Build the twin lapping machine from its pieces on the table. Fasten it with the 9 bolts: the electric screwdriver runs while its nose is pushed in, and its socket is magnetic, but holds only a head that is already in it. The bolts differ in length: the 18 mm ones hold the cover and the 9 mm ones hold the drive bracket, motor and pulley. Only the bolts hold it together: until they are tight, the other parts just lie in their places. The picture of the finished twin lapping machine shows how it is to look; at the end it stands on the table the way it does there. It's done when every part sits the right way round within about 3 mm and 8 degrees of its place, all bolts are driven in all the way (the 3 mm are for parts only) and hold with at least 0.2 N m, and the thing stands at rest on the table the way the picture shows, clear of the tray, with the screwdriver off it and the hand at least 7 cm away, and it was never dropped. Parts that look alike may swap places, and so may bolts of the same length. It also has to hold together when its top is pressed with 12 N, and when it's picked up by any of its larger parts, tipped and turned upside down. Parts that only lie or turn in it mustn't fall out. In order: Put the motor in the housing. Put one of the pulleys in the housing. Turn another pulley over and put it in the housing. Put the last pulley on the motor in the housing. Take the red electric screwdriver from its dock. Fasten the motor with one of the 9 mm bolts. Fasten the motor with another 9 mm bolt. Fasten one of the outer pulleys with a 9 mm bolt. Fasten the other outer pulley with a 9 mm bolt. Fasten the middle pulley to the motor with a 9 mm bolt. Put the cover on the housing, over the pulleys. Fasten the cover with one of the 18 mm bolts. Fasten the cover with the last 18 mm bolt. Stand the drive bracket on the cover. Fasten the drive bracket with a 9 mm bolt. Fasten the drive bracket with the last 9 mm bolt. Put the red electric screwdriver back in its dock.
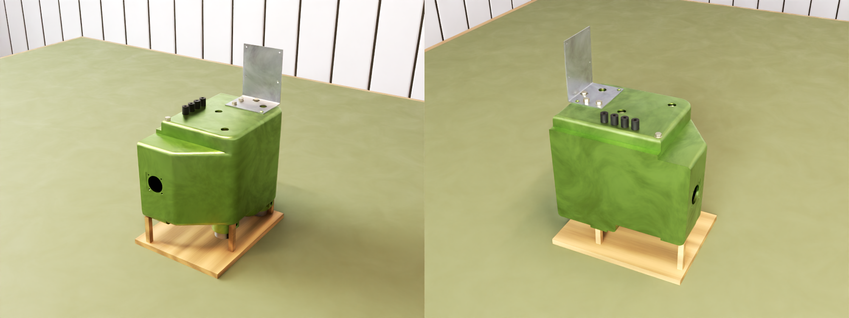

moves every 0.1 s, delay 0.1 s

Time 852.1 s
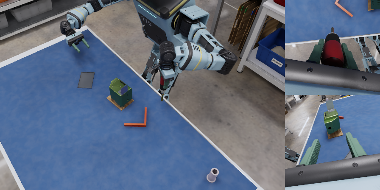C551 R408779567564524427425500434060e417760671 L531746463500600499468501595037e601717477

L533499462
L533498460
L532499460
L531500460
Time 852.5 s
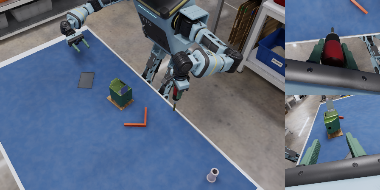C551 R408779567564524427425500434060e417760670 L546747447500600500468500595037e609719480

L531499460
L531498460
L531498461
L530498462e494495497
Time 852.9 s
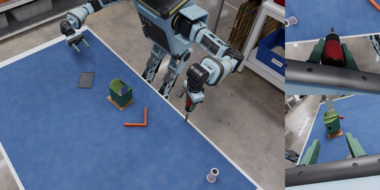C551 R408779567564524427425500434060e417760670 L560747429500600500468500595037e611719481

L528501463
L524505464
L516515468
L507522474
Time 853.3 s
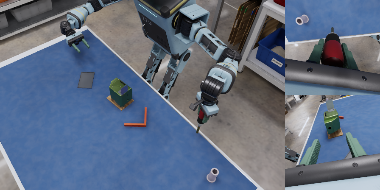C551 R408779567564524427425500434060e418759670 L572749414500600500467500595037e607718479

L498530480
L491535486
L489530491
L492520495
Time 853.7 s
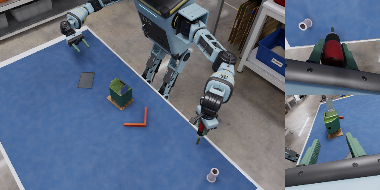C551 R408779567564524427425500434060e418759670 L571762406500600499468501595037e602719477

L495509498
L498503500
L499499500
hold
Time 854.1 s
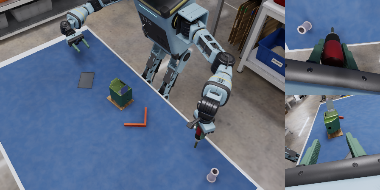C551 R408779567564524427425500434060e418759670 L570766405500600499468501595037e600721476

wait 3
B500503500
B500509500
B500516500
B500522500
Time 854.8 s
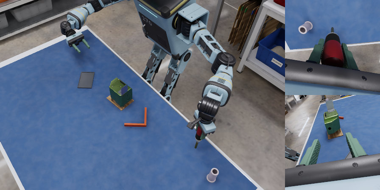C551 R409779566564524427425500434060e419759669 L571766404500600499468501595037e601721475

B500527501
B500531501
B500534500
B500535500
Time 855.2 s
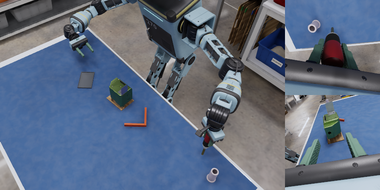C551 R416779557564524427425500434060e426759660 L578766395500600499467501595037e608721466

B500535500
B500533501
B499531501
B499527500
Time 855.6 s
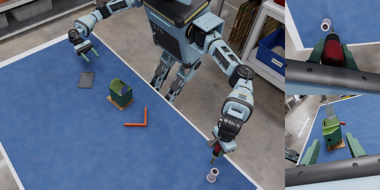C551 R427779544564524427425500434060e435759648 L589766382500600499467501594037e618721455

B500522500
B500516500
B500510500
hold
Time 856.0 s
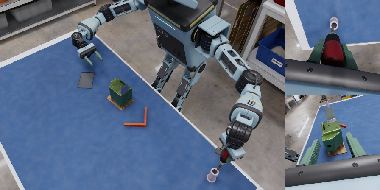C551 R433779537564524427425500434060e441759641 L594767375500600499467501594037e624721447

hold
hold
hold
hold
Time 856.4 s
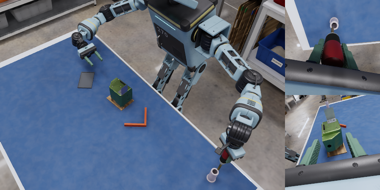C551 R433779537564524427425500434060e442759640 L594766376500600499467501595037e625721446

hold
hold
hold
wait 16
L500501501
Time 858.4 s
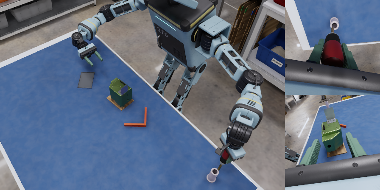C551 R433779537564524427425500434060e442759640 L594766375500600499467501595037e625721446

L499504501
L498509502
L497513503
L497516503
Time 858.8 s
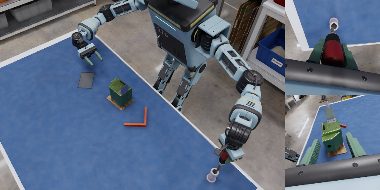C551 R433779537564524427425500434060e442759640 L594769376500600499467501595037e625721447

L498516503
L499517502
L500519502
L500521501
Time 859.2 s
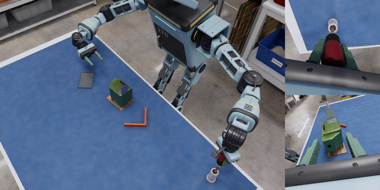C551 R433779537564524427425500434060e442759640 L593777377500600499467501595037e626723447

L500521500
L499520500
L499520500
L499517501
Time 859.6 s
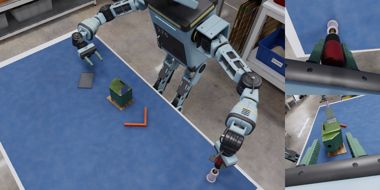C551 R433779537564524427425500434060e442759640 L593787377500600499467501595037e626725447

L499513501
L500507501
hold
L500499500
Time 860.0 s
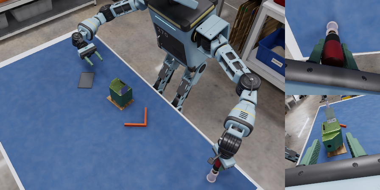C551 R433779537564524427425500434060e442759640 L593792377500600499467501595037e625727447

hold
hold
hold
L500500501
L500502501
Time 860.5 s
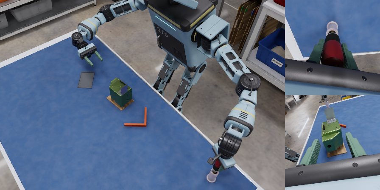C551 R433779537564524427425500434060e442759640 L593792377500600499467501595037e625727447

L501504500
L501505500
L500505500
L500504500
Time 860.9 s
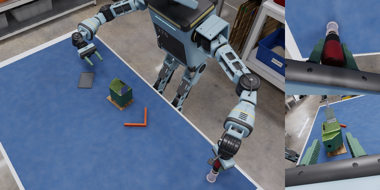C551 R433779537564524427425500434060e442759640 L593795377500600499467501594037e625728447

L500503500
L500503500
L500504500
L500504500
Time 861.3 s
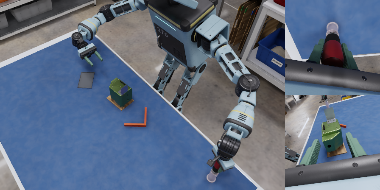C551 R433779537564524427425500434060e442759640 L593797377500600499467501595037e625728447

L500504501
L499504501
L500499500
hold
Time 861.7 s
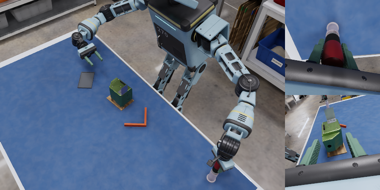C551 R433779537564524427425500434060e442759640 L593798377500600499467501594037e625729447

hold
hold
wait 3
L499500500500500500525
hold
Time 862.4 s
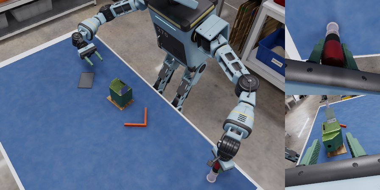C551 R433779537564524427425500434060e442759640 L593798377500600499467501595037e624729447

hold
hold
hold
L500500501
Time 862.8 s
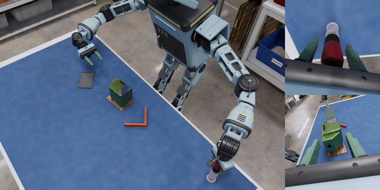C551 R433779537564524427425500434060e442759640 L593798377500600499467501595062e624729447

hold
hold
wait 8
L500499500
L500496500
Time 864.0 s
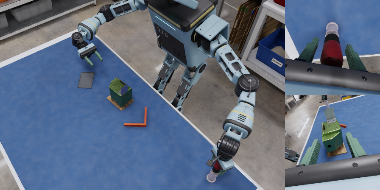C551 R433779537564524427425500434060e442759640 L593798377500600499467501595062e624729447

L500490500
L500483500
L500478500
L500473500
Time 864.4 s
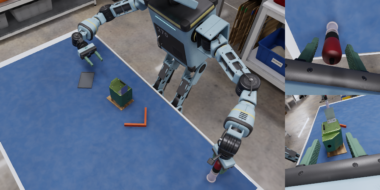C551 R433779537564524427425500434060e442759640 L593794377500600499467501595062e625728447

L500470500
L500469500
L500472501
L500478500
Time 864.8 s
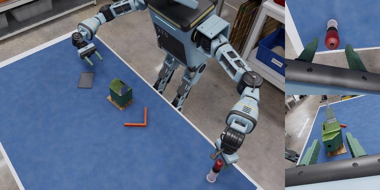C551 R433779537564524427425500434060e442759640 L593780377500600499467501595062e626725447

L500485500
L499492500
hold
hold
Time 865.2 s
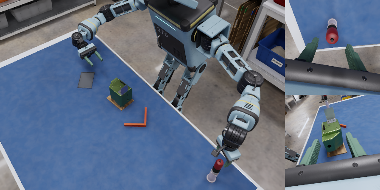C551 R433779537564524427425500434060e442759640 L593774377500600499467501595062e626723447

hold
hold
hold
hold
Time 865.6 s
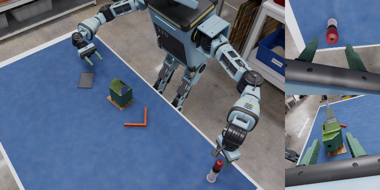C551 R433779537564524427425500434060e442759640 L593774377500600499467501595062e626723447

hold
hold
hold
hold
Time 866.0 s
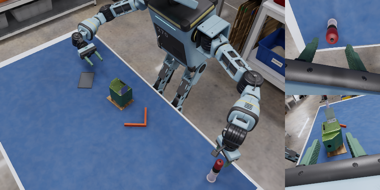C551 R433779537564524427425500434060e442759640 L593774377500600499467501595062e626723447

done
